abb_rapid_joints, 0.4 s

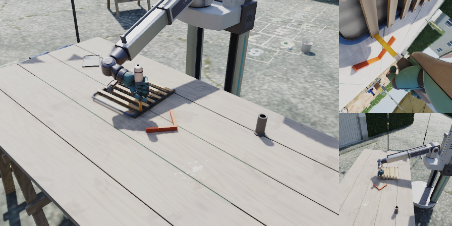R joints -8 72 293 73 -88 152, 770 319 120, 43 90 -13, -88 38 -30, 0, tips 36 65 102, 19 31 74, 5 29 74, -8 26 69, -21 27 69. Torso joints 691. Base. Camera 1573 1208 853, -61 -56 -56, -69 73 1
MoveAbsJ [-7.9,72.0,293.1,73.4,-87.5,151.9], vmax, fine, tool0;
g_MoveTo 0.0;
Set_thumb [36.3,65.2,101.7];
Set_index [19.1,31.4,73.6];
Set_middle [4.9,28.9,74.0];
Set_ring [-8.4,25.8,69.1];
Set_little [-21.0,27.0,69.0];
Set_torso [691.1];
Set_base [0.0,0.0,0.0];

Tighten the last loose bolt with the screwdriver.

MoveAbsJ [-7.9,71.8,294.9,73.3,-87.6,151.6], vmax, fine, tool0;
Set_thumb [34.2,68.7,99.1];
Set_index [19.8,30.4,64.4];
Set_middle [6.0,29.0,70.0];
Set_ring [-9.2,28.8,53.1];
Set_little [-18.0,29.1,50.0];
